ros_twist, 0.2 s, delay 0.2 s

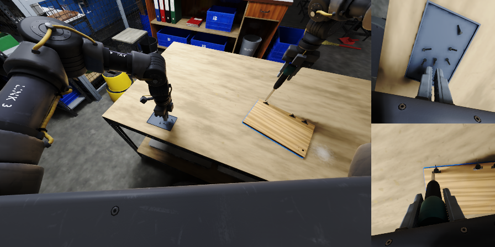R 615 -507 202, 0 0 -100, -58 -82 0, 36. L 511 82 42, 0 0 -100, 96 -29 0, 6. Base. Camera 121 -4 579, 54 -3 -84, -5 -100 0

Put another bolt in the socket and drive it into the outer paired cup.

right_twist: {linear: {x: 0.003, y: -0.002, z: -0.018}, angular: {x: 0.00, y: 0.00, z: 0.00}}
right_gripper: {position: 0.000}
left_twist: {linear: {x: 0.002, y: 0.003, z: -0.017}, angular: {x: 0.00, y: 0.00, z: 0.00}}
left_gripper: {position: 0.008}
cmd_vel: {linear: {x: 0.000, y: 0.000}, angular: {z: 0.00}}
